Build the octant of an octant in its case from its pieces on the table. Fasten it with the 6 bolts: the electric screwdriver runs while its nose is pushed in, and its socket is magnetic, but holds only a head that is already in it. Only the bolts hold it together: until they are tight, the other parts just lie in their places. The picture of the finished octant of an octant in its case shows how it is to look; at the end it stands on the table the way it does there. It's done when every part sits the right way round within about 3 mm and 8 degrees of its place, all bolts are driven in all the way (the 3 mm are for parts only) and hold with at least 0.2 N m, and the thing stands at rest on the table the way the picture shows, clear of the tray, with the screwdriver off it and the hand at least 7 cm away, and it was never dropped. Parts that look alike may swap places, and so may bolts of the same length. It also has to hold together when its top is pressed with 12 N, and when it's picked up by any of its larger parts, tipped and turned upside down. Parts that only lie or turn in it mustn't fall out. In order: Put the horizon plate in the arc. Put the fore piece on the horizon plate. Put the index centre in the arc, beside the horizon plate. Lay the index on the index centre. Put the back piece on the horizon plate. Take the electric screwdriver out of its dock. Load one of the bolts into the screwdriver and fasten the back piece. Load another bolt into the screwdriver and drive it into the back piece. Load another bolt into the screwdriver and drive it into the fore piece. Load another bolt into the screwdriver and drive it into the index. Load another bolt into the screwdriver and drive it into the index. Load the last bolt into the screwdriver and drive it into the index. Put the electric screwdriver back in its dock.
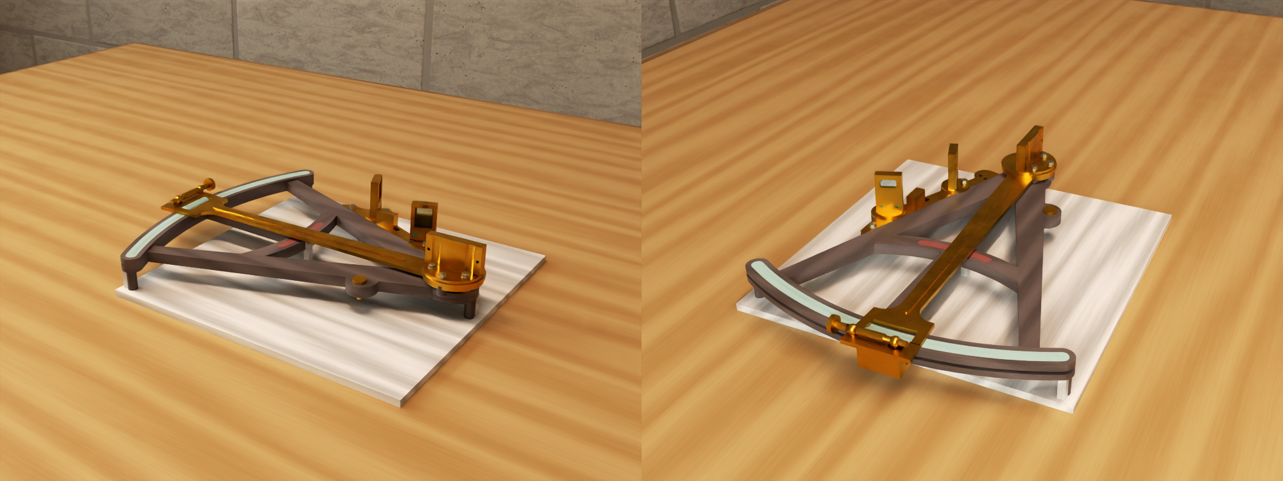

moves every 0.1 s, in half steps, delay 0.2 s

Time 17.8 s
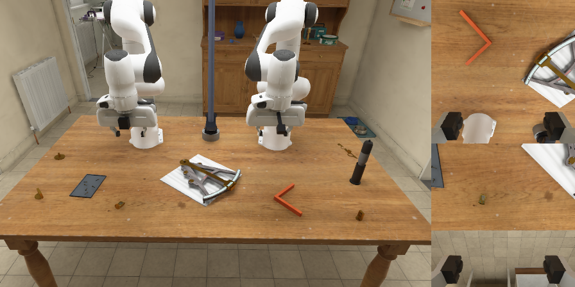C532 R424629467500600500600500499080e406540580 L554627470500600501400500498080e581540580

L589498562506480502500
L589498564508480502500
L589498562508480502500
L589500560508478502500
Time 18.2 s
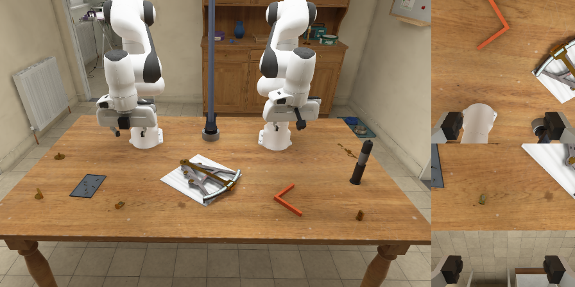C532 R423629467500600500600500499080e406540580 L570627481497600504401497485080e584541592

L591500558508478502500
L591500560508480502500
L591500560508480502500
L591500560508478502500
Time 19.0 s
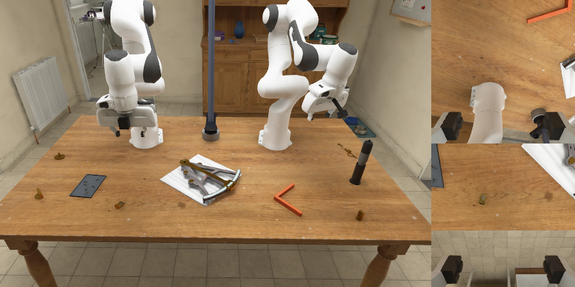C532 R424629467500600500600500499080e406540580 L608627507488599511411495455080e582547613

L591500558508478502500
L591498556508480502500
L591498556508480502500
L591498558508478502500
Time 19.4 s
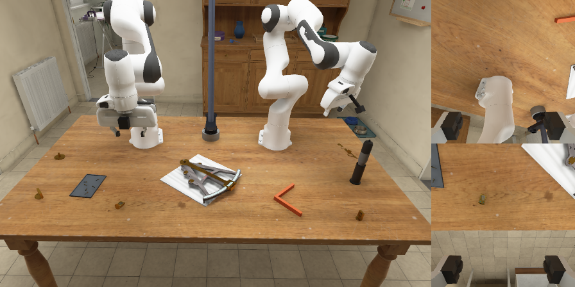C532 R424629467500600500600500499080e406540580 L627628520483598514419494442080e580548615

L589500562508478502500
L589500564508480500500
L591500562508480502500
L593500561508478502500
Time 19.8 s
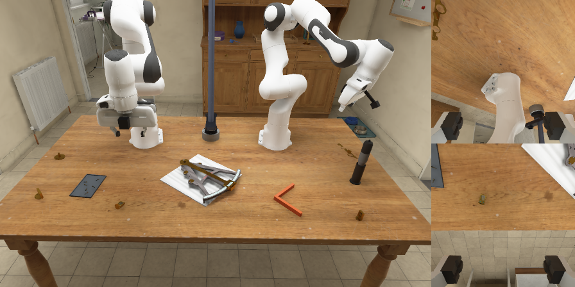C532 R424629467500600500600500499080e406540580 L646627532478596515429495430080e579546611

L593500559508478502500
L591502558508480502500
L583502554508482502500
L570502547508484500500
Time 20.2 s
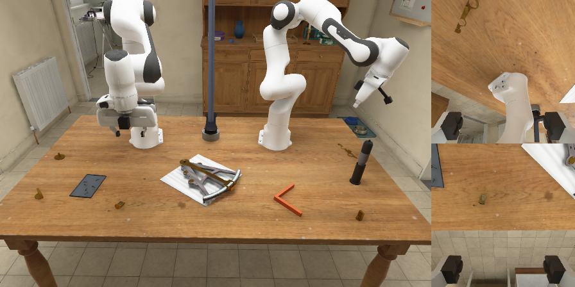C532 R424629467500600500600500499080e406540580 L665627545473595516441497419080e583544603

L548500532506490498500
L529498519504494498500
L514498509
hold
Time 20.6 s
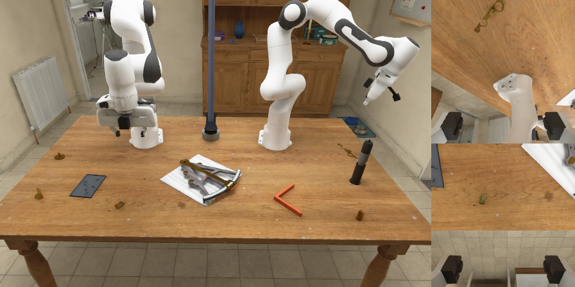C532 R424629467500600500600500499080e406540580 L677628553470594517449499414080e590542595

L502500500500500500500
hold
L500500500
hold
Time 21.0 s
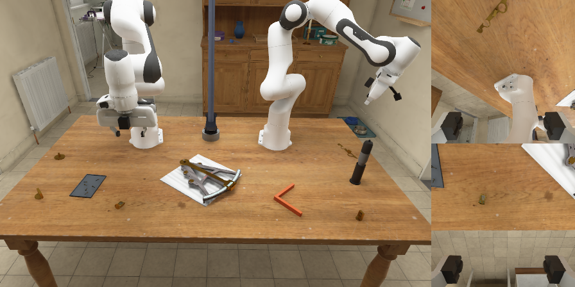C532 R424629467500600500600500499080e406540580 L678628554470594517450500414080e590542594

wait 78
L500506500500502500496
L502522502498504496500
L502544506494510494488
L502570510490514490500
L499592512489518487492
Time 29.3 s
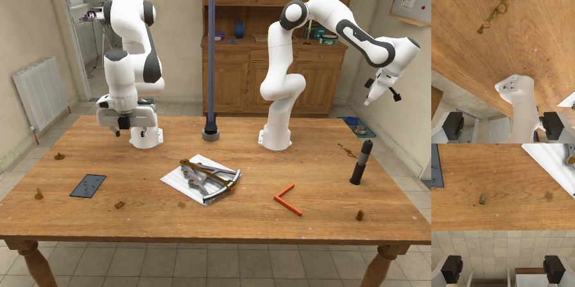C532 R424629467500600500600500499080e406540580 L678629554472594517448500414076e590542594

L500604510487520485500
L500606510487522485492
L500606510487522483500
L497606512487522483492
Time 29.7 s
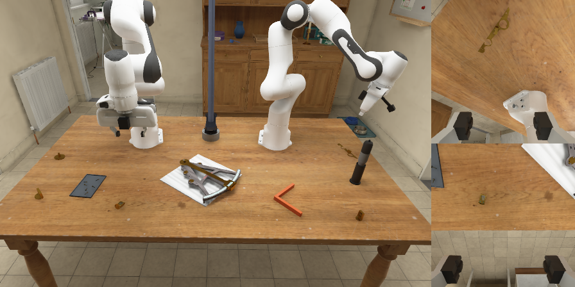C532 R424629467500600500600500499080e406540580 L679647556481597513438498421060e591542594

L500606510485522483500
L502602508487520485496
L502592508489516487500
L504584508492512490500e556524387
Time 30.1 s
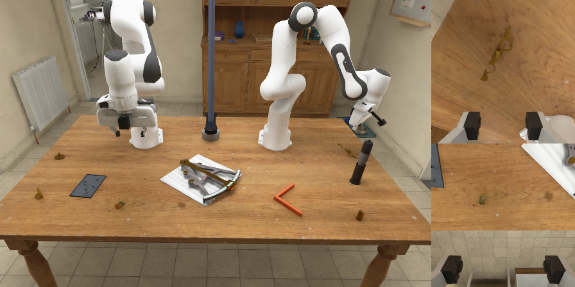C532 R424629467500600500600500499080e406540580 L679669558492600505426498433044e599542586

L504572508496506492500
L500562506
L500538502500500496500
L500516500500500498503
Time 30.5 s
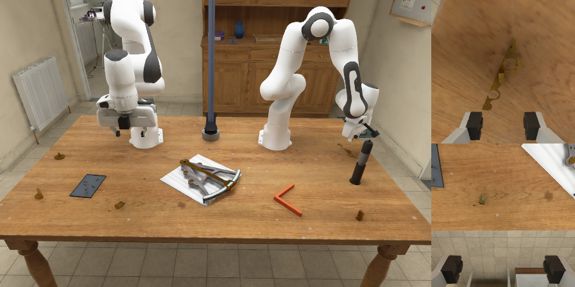C532 R424629467500600500600500499080e406540580 L679687560499600500420499440040e610546565

hold
L500500500
L500500500500500500495
hold
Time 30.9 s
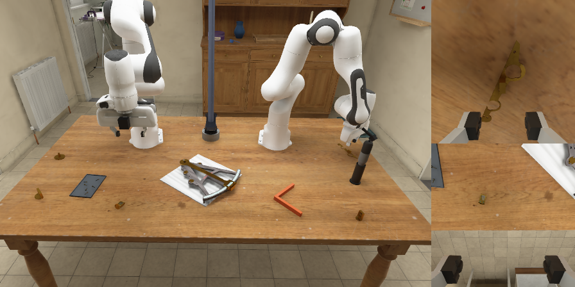C532 R424629467500600500600500499080e406540580 L679691560500600500420500440043e614549560

L500500500
hold
hold
hold
